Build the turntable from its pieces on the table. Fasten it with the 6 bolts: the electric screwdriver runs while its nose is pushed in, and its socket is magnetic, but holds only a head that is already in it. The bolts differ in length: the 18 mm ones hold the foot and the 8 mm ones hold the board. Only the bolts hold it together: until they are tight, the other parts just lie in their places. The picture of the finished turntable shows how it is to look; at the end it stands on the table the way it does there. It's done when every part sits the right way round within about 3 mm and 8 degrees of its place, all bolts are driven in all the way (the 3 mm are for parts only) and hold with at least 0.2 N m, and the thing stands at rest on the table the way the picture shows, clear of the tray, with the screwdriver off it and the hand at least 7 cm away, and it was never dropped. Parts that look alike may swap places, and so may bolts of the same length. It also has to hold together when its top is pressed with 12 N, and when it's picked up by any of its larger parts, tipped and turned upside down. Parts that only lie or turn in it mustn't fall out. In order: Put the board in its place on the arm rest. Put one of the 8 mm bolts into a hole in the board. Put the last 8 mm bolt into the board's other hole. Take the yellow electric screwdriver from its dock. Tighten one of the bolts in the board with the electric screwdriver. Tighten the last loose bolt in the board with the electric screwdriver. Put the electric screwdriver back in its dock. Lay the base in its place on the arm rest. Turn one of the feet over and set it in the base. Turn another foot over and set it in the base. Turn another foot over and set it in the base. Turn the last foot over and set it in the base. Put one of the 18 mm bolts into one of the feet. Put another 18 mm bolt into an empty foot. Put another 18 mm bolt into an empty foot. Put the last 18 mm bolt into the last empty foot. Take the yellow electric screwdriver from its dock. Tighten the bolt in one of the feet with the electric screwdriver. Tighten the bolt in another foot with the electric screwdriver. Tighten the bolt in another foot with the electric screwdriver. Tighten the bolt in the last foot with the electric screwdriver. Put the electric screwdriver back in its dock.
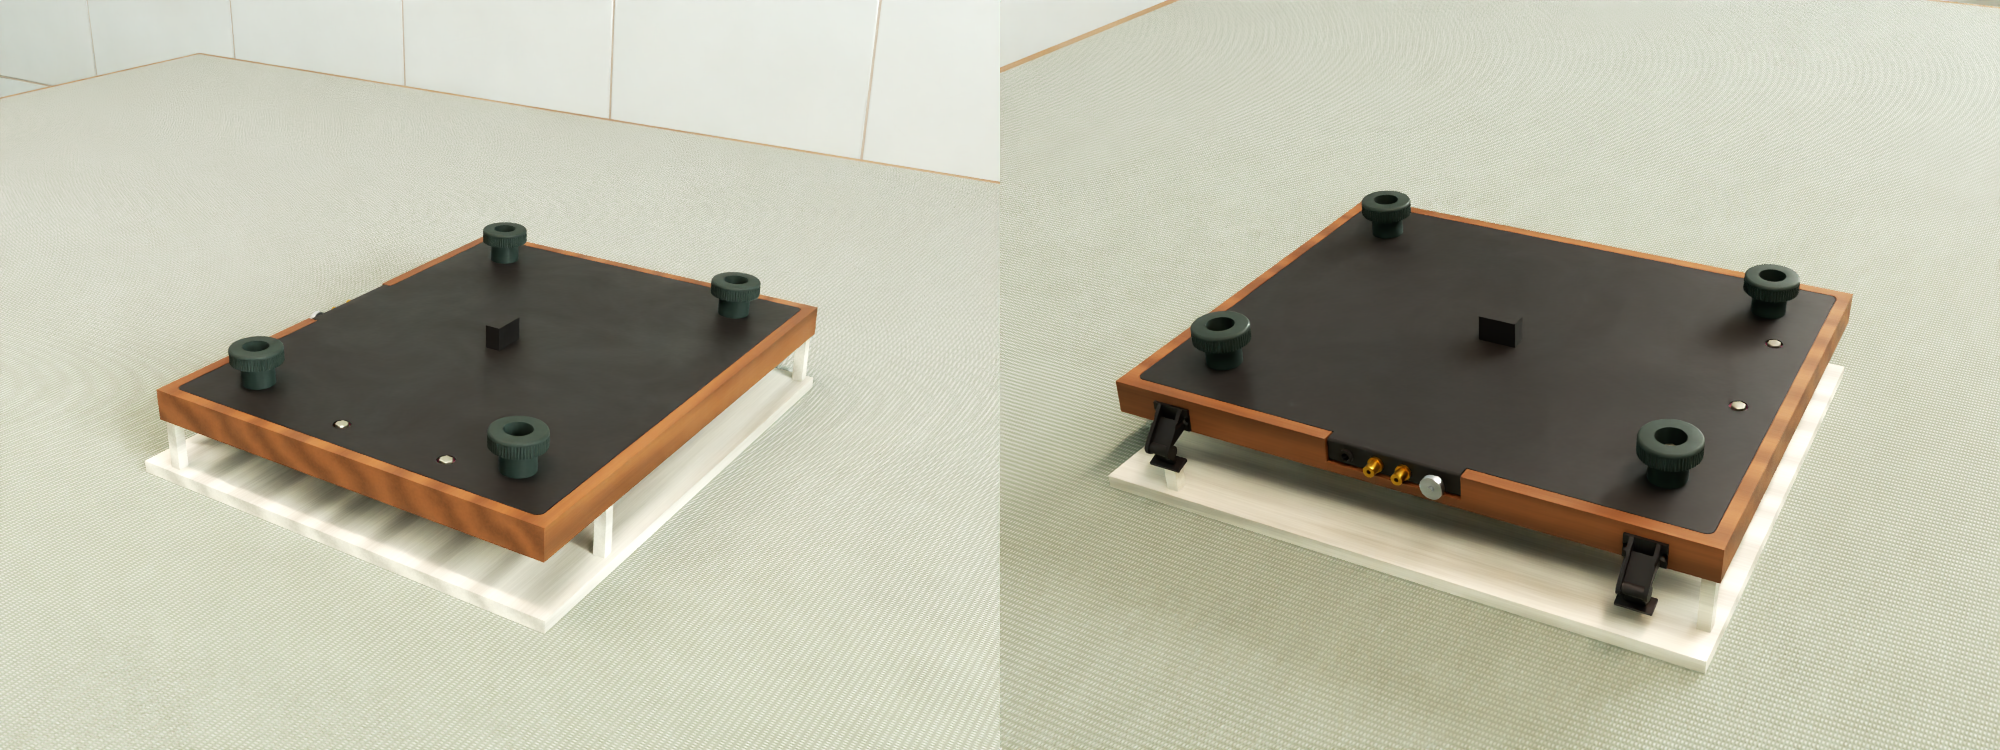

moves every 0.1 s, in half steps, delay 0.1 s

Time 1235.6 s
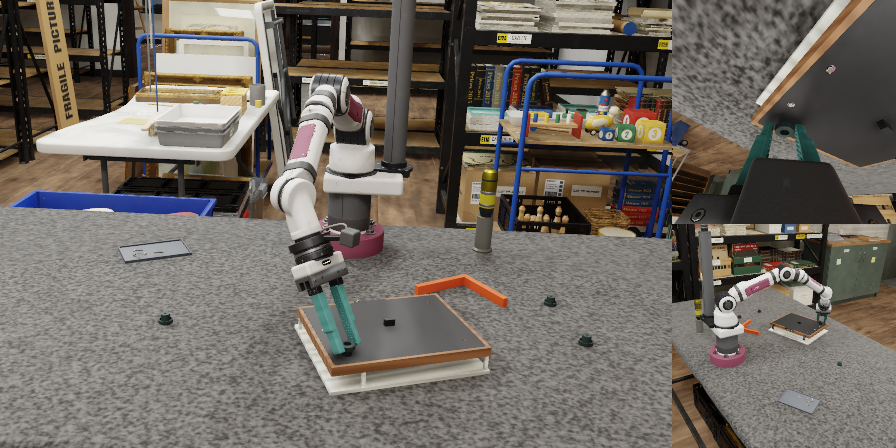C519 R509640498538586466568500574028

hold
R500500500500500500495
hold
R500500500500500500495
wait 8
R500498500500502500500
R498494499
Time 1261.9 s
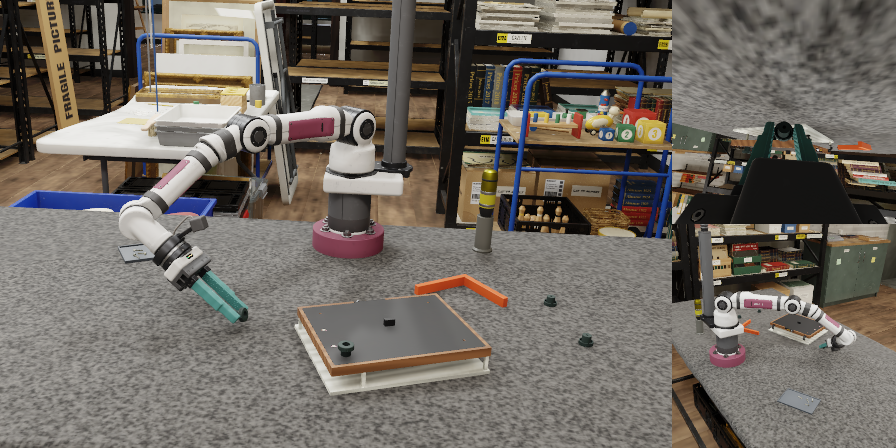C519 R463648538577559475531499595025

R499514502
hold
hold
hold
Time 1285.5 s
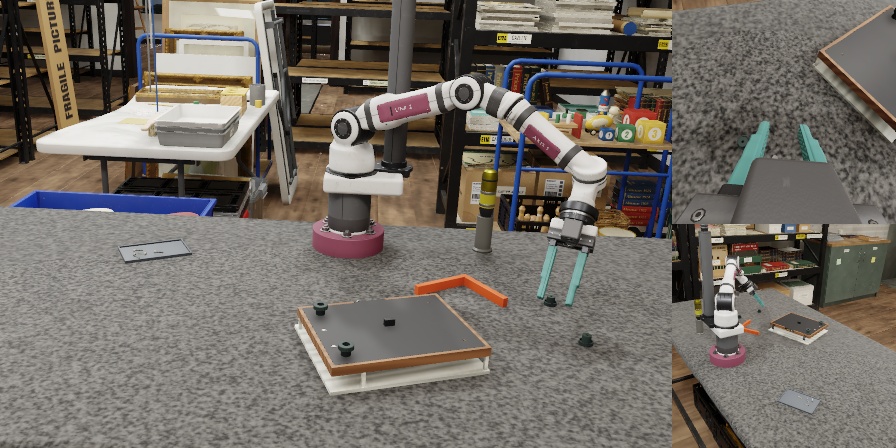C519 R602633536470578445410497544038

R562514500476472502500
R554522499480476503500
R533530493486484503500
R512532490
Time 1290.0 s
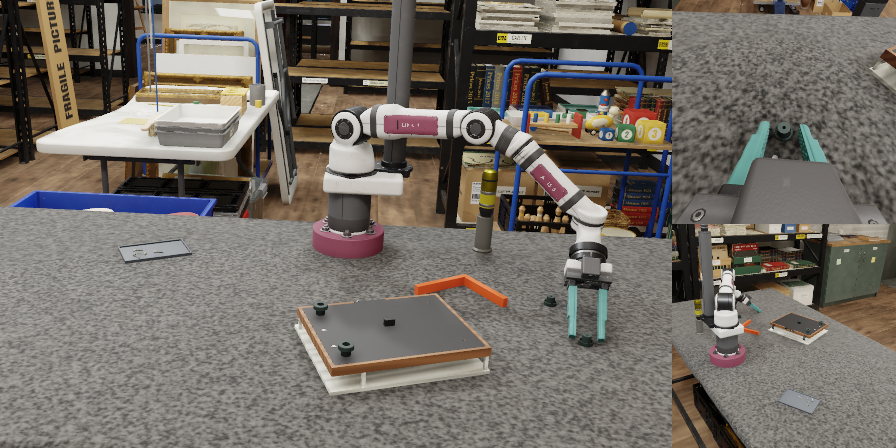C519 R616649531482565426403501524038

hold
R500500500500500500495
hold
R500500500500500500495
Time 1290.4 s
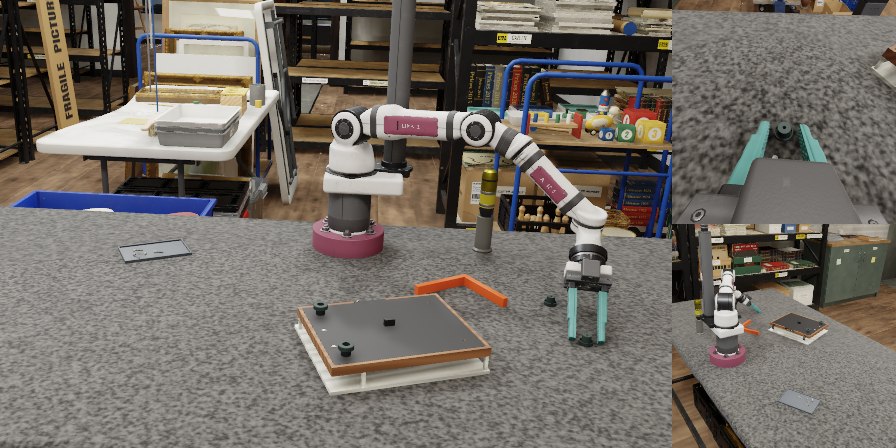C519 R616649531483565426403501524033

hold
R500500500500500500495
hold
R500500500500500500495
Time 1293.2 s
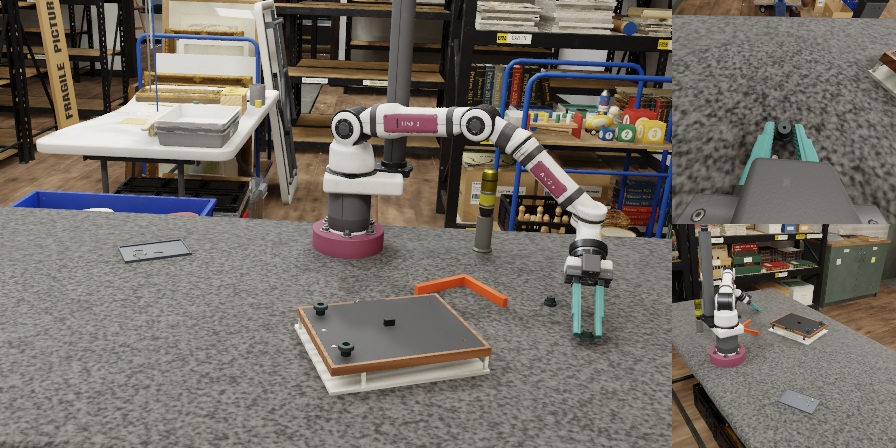C519 R617646531484566427403502523025

R489472534522504481500
R487482540528506476500
R486490542531506475500
R486496542531506475500
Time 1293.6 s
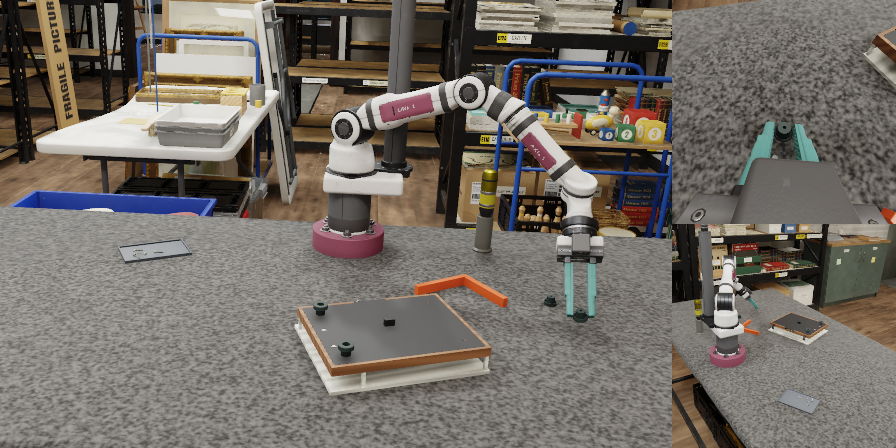C519 R614641538493578438404512527025

R486498542533506476500
R488500543533506476500
R488500543532508478500
R490498543532508478500
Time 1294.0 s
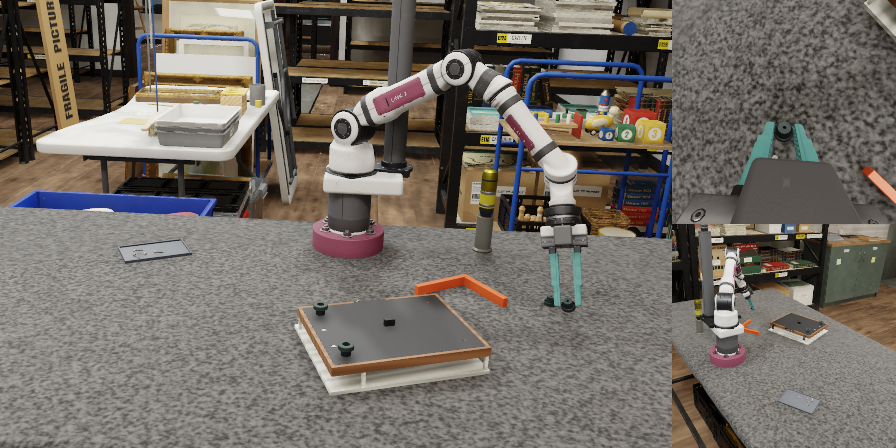C519 R611641548506590458409522535025

R491498541534506479500
R490498539533506480500
R490500539531506480500
R490500539531506480500
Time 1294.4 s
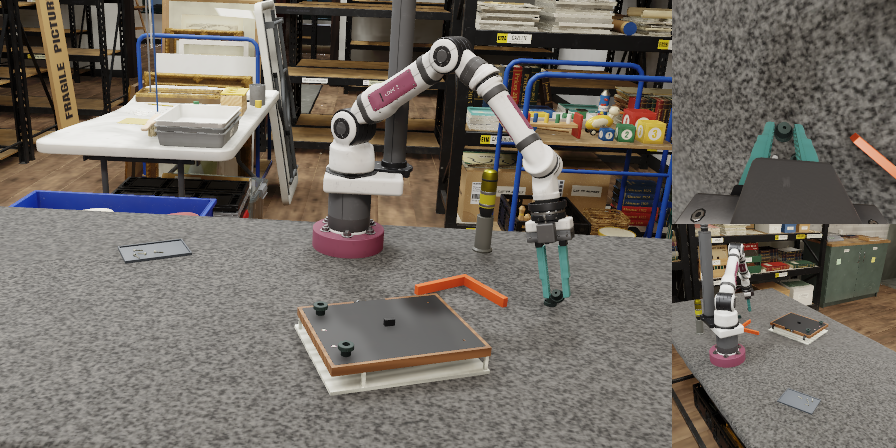C519 R609641556518596479415526545025

R490500539533506480500
R489502541533506480500
R491502541535506481500
R491502541535506481500
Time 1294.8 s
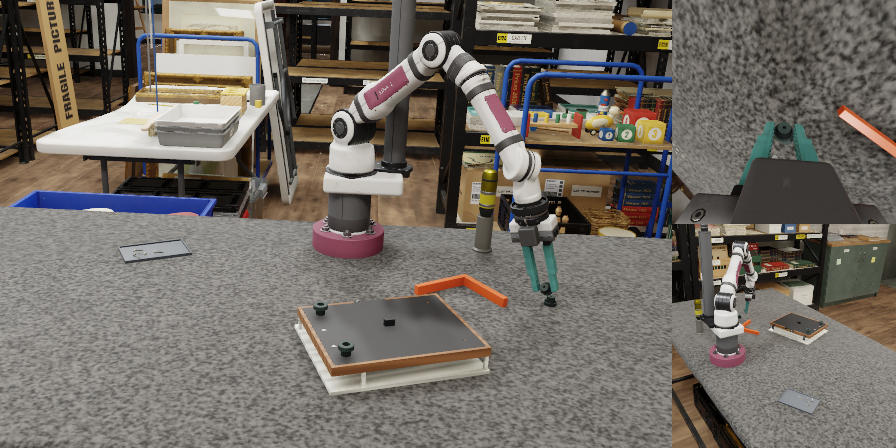C519 R606642565531595500421526555025

R489502545535506481500
R487502544535506481500
R488502543537506482500
R488504543536506484500
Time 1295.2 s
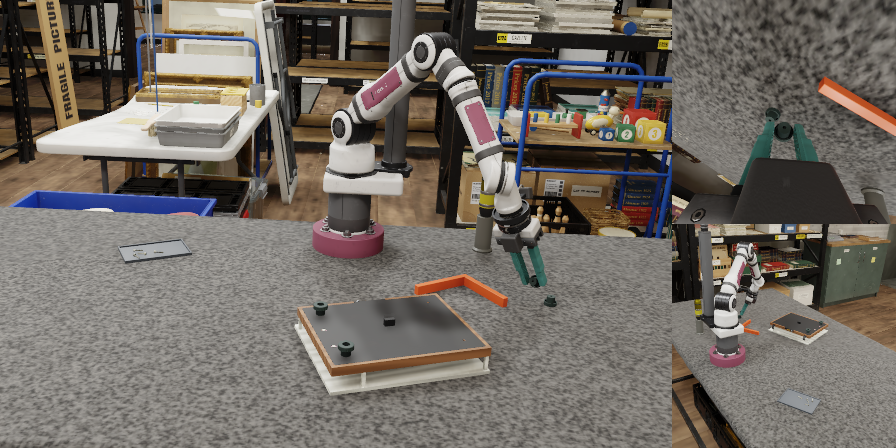C519 R603643575544587522427521565025

R486504542536506484500
R487504540536506484500
R487504540535504486500
R486506542535502486500
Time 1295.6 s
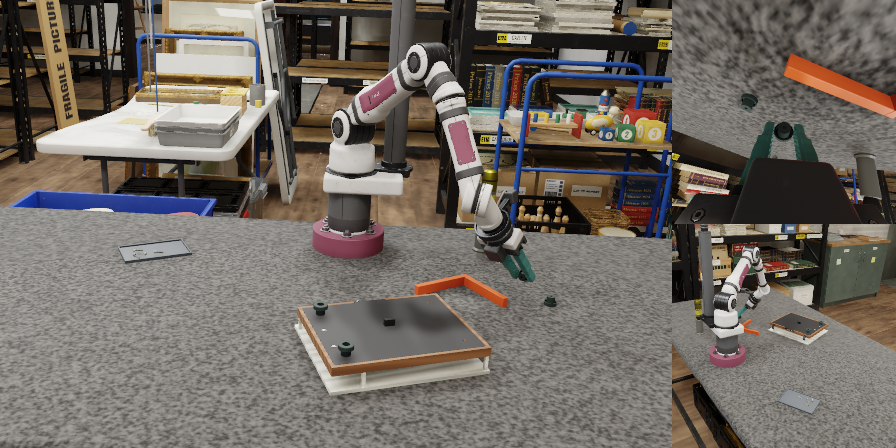C519 R600644585554573541432510572025

R488510536535502488500
R493526525524502492500
R495540513512502496500
R499536504
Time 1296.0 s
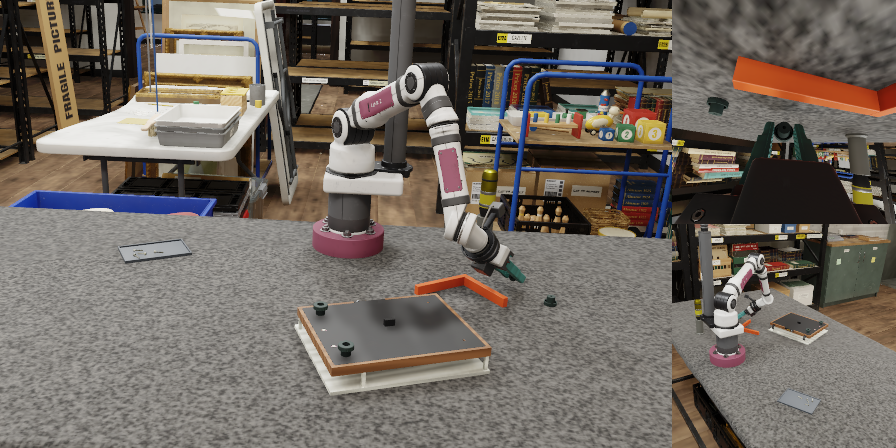C519 R598649592560559554433499574025

R499522502
R500510500
R500504500
hold
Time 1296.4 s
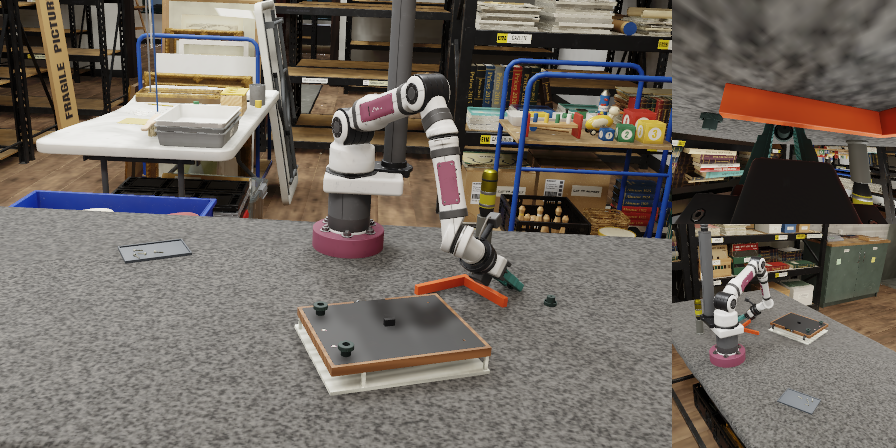C519 R598652593561557555434499575025

hold
hold
R500504500499500502514
R500504500499500502511
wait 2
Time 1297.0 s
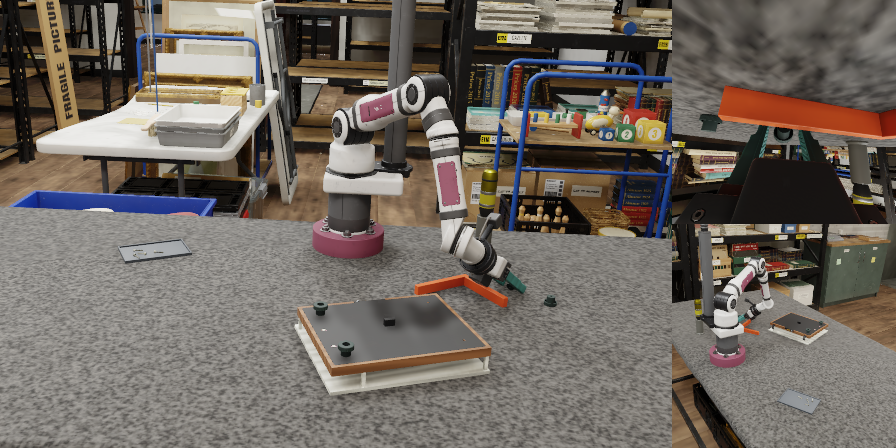C519 R598653593561558555434499575036

R500500500497500503500
R500500500489500511500
R499500502482500519500
R499500502480498524500
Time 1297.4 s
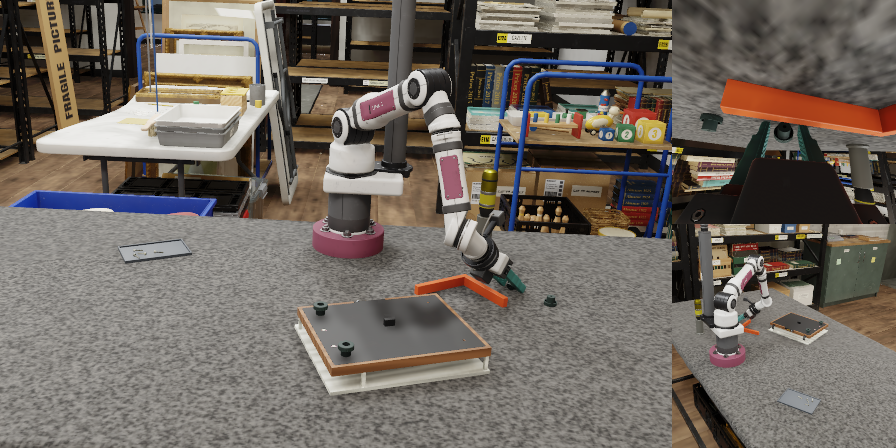C519 R598653593557564551434499575036

R499500502479498528500
R499500502477500528500
R498500499477500528500
R498500499477500528500
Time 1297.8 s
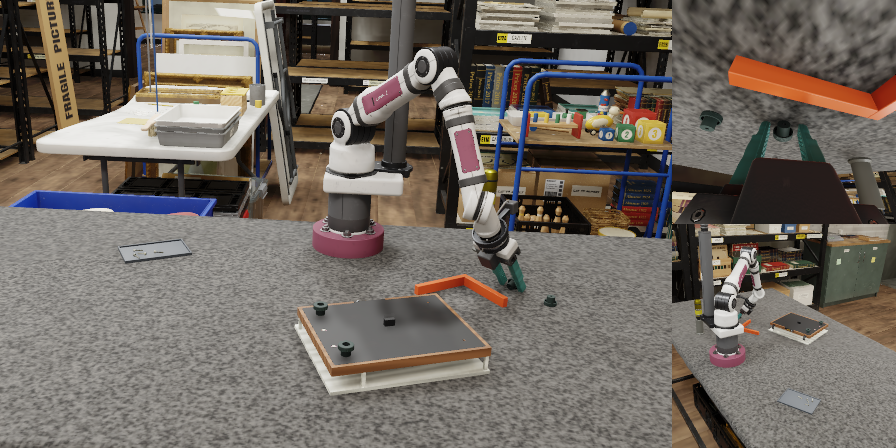C519 R598653592543582539434499575036

R500500500477500526500
R499500502477500526500
R497502501477500526500
R498500499480500524500
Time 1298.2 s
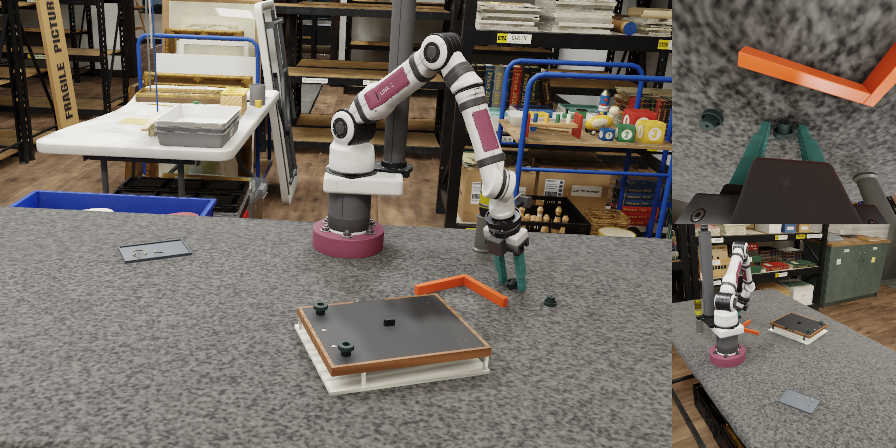C519 R597652592526594523434500575036

R498500499481500523500
R500500500481500523500
R500500500481500523500
R498500499481500523500
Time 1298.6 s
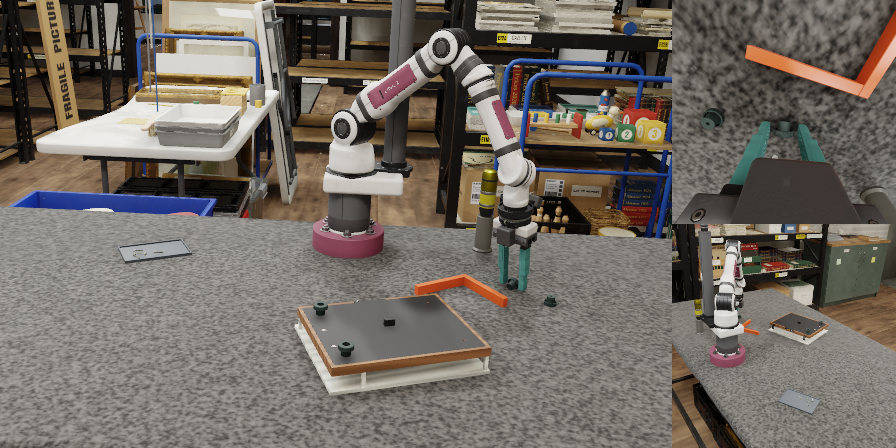C519 R597652592510599509434500575036

R498502499480500524500
R497502501477500526500
R498500499475500527500
R498498499477500528500
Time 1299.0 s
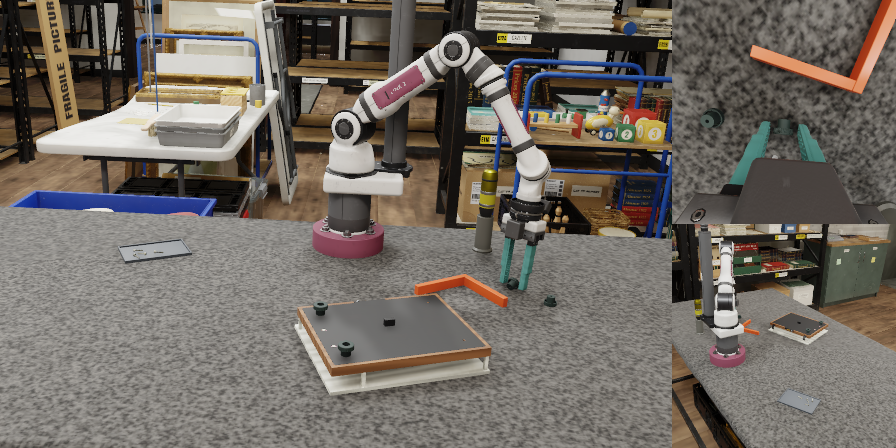C519 R597651591492599493434500575036

R498498499477500528500
R498500499475500527500
R498500499475500527500
R498500499477500528500
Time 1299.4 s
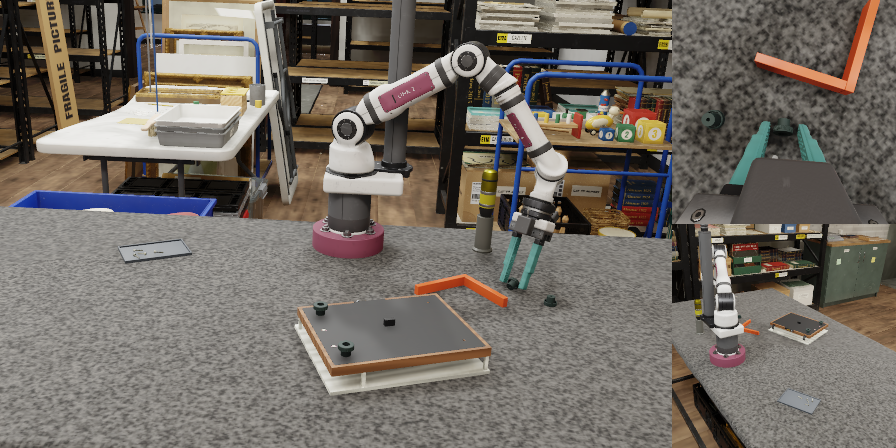C519 R596650591472593475434500575036

R500500500477500526500
R500500500480500520500
R500500500485500516500
hold
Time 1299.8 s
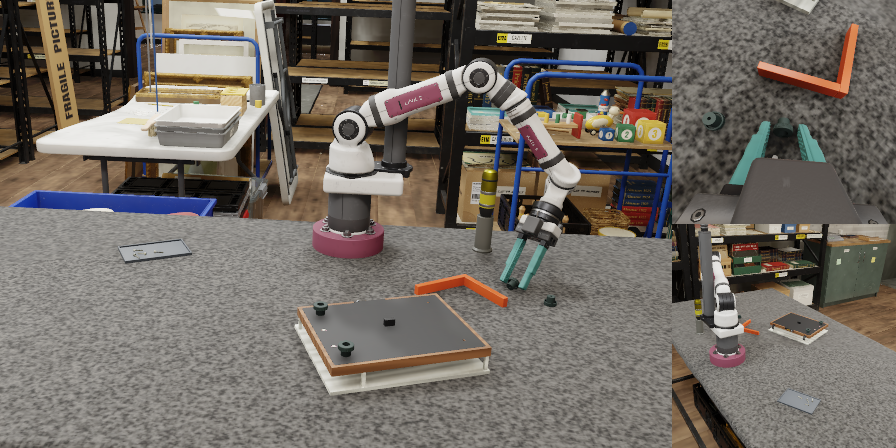C519 R596650591457581461434501575036

hold
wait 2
R500500500500500500495
hold
hold
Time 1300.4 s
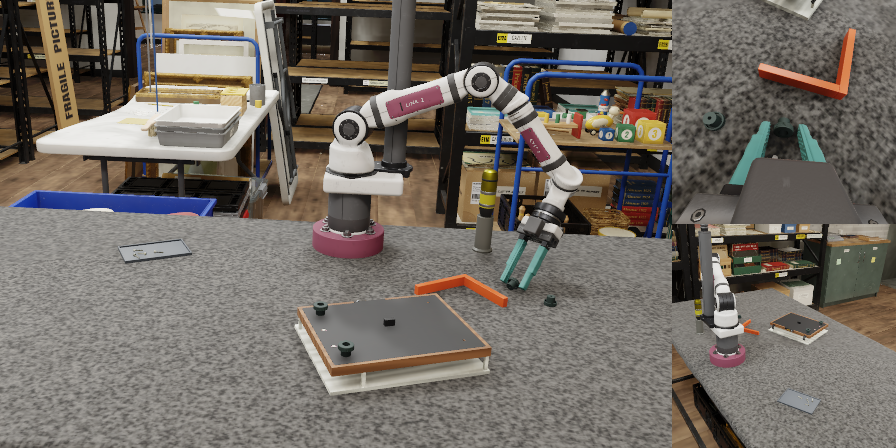C519 R596650591455580460434501575036

R500500500500500500495
hold
R500500500500500500495
hold
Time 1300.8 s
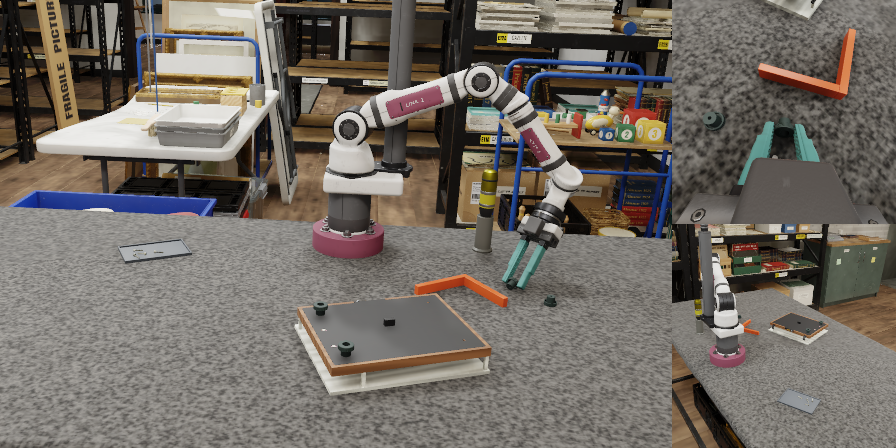C519 R596650591455580460434501575025

hold
hold
R500500500500500500495
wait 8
R500498500
R498480499
R496460494499500497500
R485454473501504487500
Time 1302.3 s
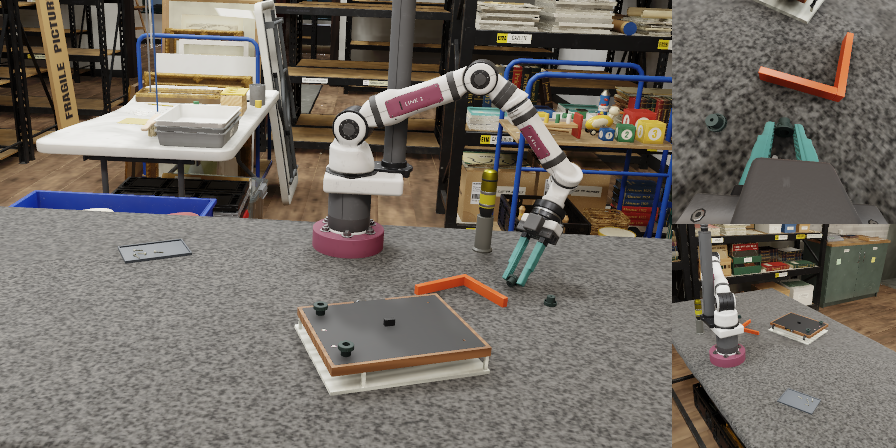C519 R596647591456580460434501575024

R472458449503510480500
R465466433504512472500
R461472428506514468500
R462478426506514468500
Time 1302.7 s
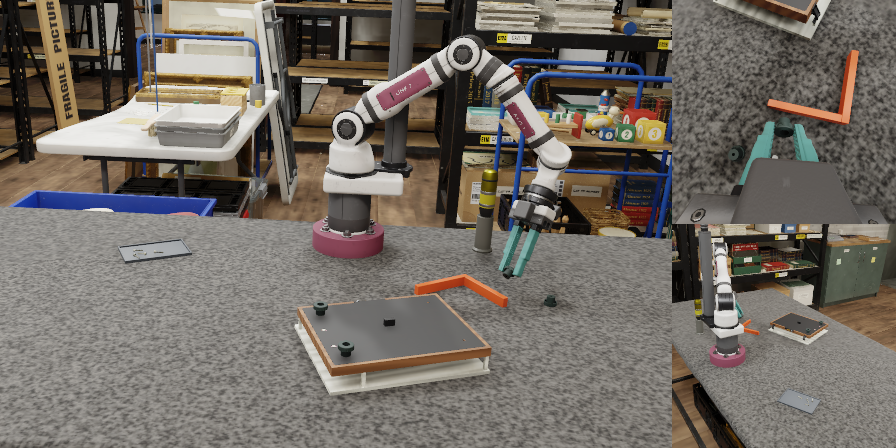C519 R590639579468588465440510580024

R463482424506514468500
R463484424506516466500
R467484423508516467500
R468486421509514469500
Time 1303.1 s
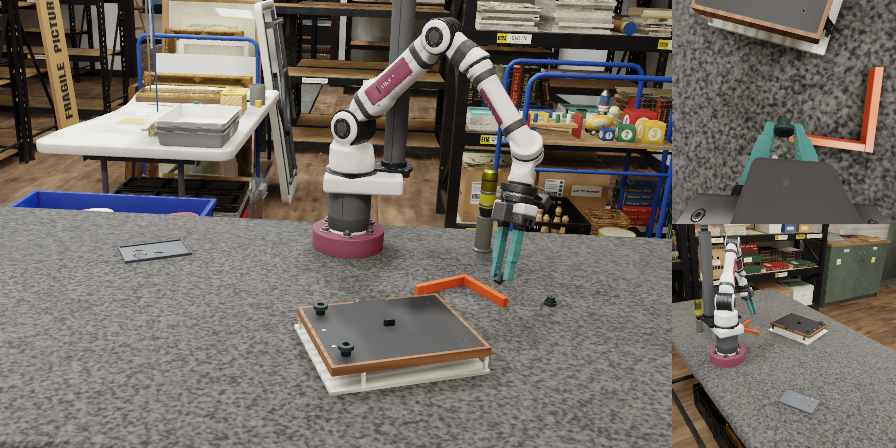C519 R582636563488596474454518587024

R466486421509514469500
R465488424510516468500
R464490426512516468500
R463492428511516470500
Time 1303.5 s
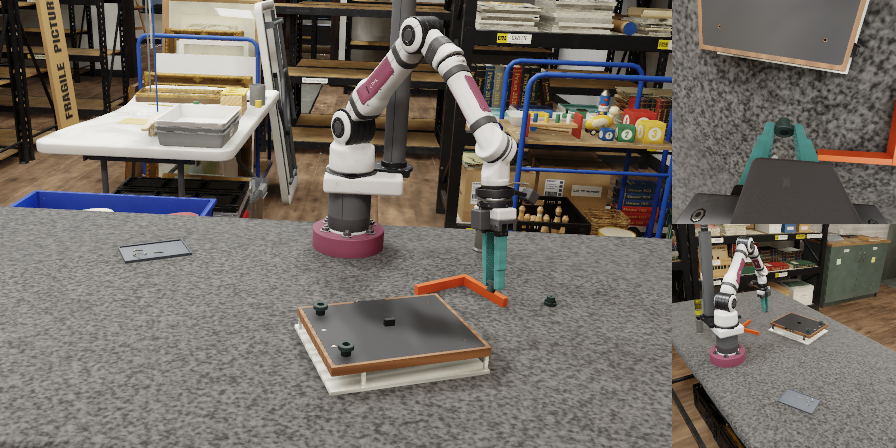C519 R574633547509598483469519593024

R465494433513514473500
R471496440511512476500
R476496446510510478500
R479496454507510481500
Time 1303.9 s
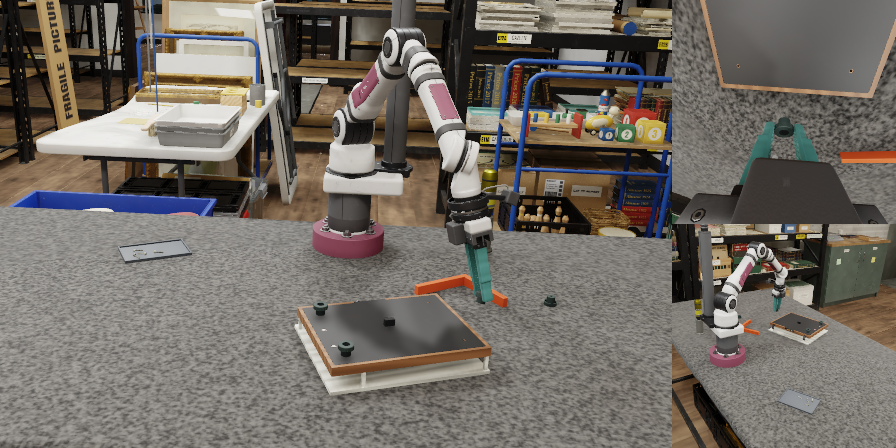C519 R567633533526596491481514597024

R481498459506508485500
R483500466507506488500
R484500470507506488500
R485500471506506489500
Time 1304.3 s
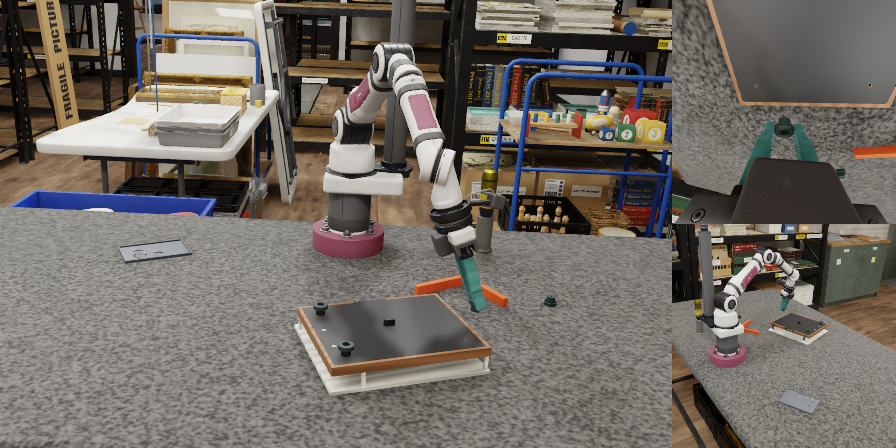C519 R563632525536593495488509599024

R487500472506506489500
R487500473506506489500
R487500472506506489500
R485502471506506489500
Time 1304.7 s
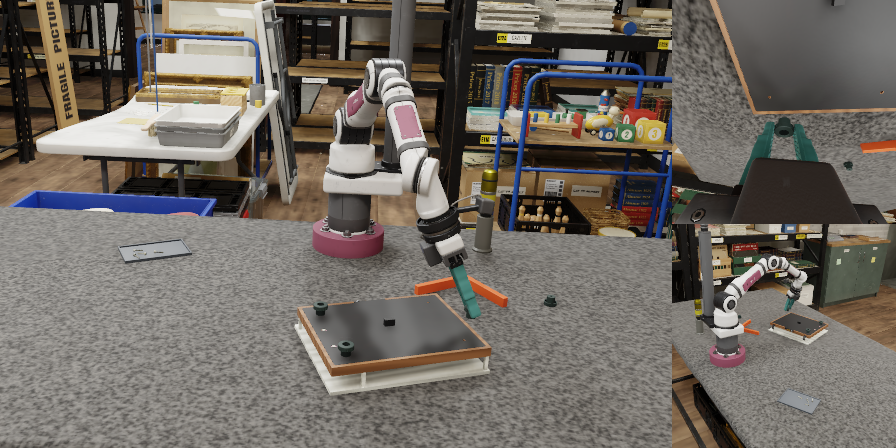C519 R560633519543590499493505600024

R487502473506506489500
R487508478505504491500
R491518484505502493500
R495526490501502496500
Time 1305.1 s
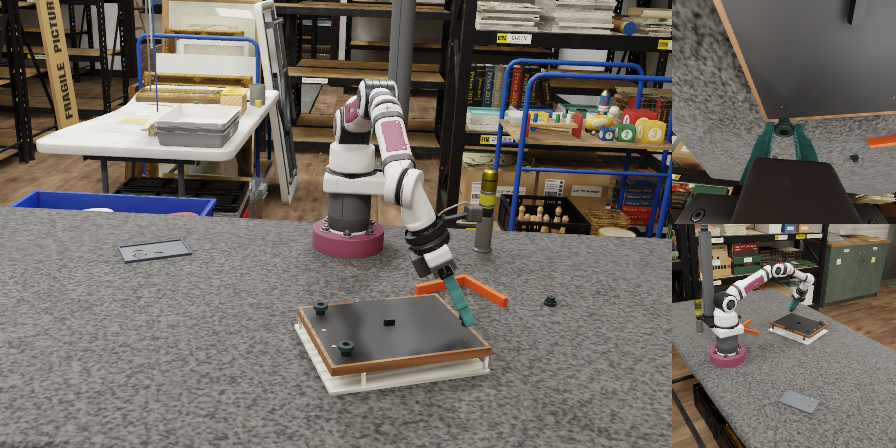C519 R558634514549587502496500600024

R500526494
R501516498
R500506500
hold
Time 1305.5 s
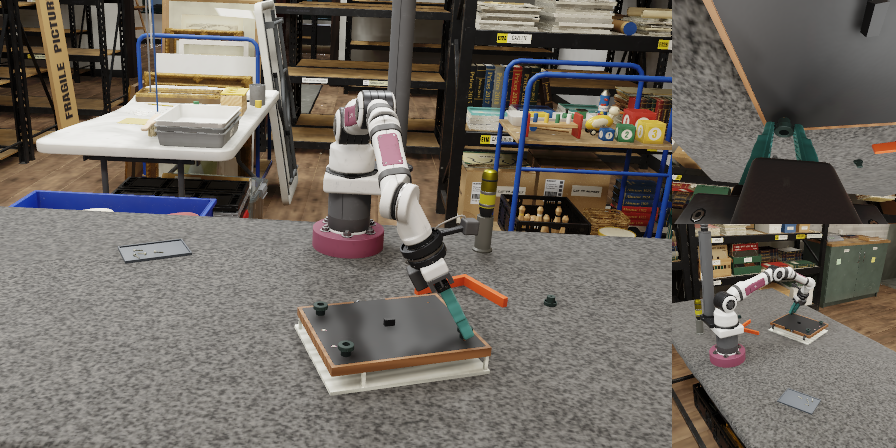C519 R558638513550586502497500600024

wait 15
R501500498499500497500
R501502498497498497500
R500504500
R500504500
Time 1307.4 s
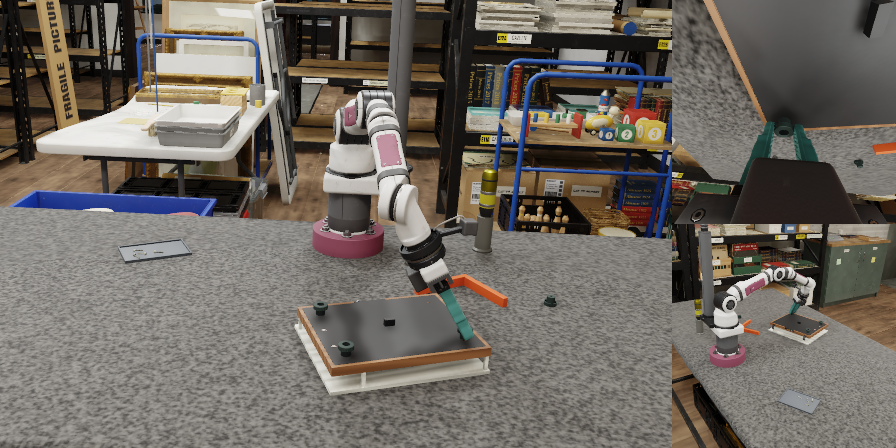C519 R558639512551586501497501600024

hold
hold
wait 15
R500500500500500500515
R500500500500500500513
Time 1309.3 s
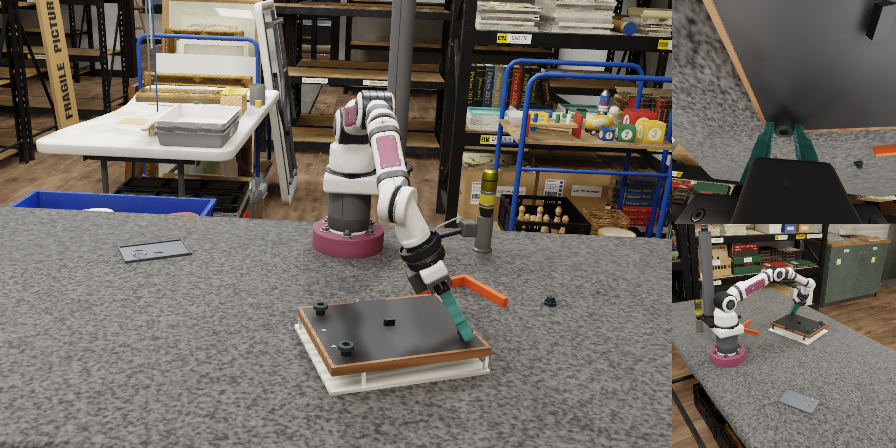C519 R558639512551586501496501600024

hold
hold
hold
R499492502
R499480502
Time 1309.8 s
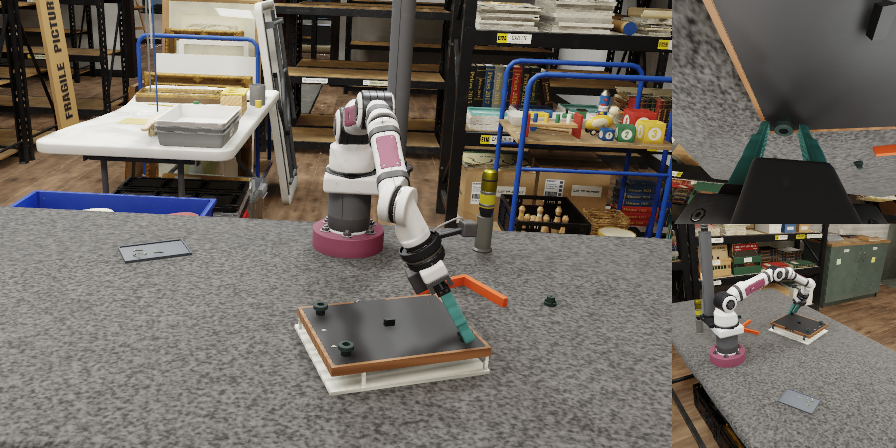C519 R558639512551586501496501600037

R500472500
R500474500
R500482500
hold
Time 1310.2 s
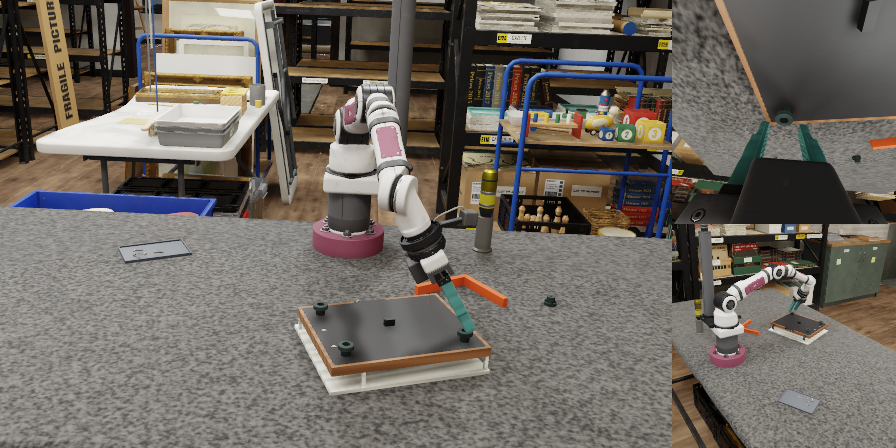C519 R558634513551586501496501600037

hold
hold
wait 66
R502500501
R510498512495498507500
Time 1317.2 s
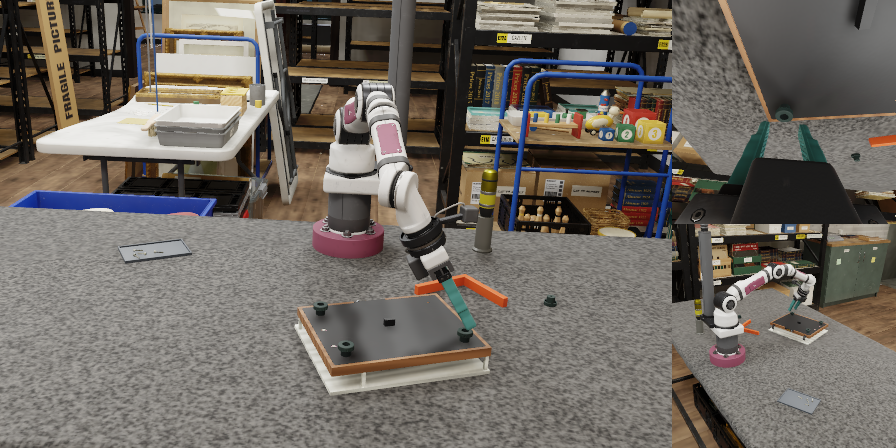C519 R558633513551586501496501600037

R522498527489494513500
R534496541484492520500
R542496548480488524500
R545496551480486529500
